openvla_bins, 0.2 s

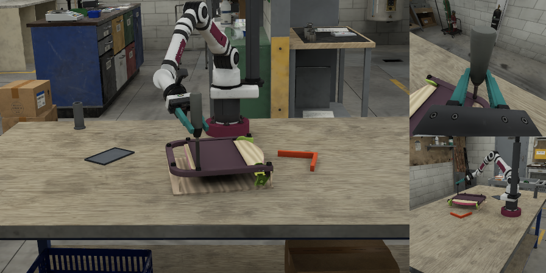R -19 -24 1567, 42 62 -66, -89 16 -43, 34. Camera 635, -3 -96 -29

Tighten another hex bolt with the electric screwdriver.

127 128 128 128 128 128 0
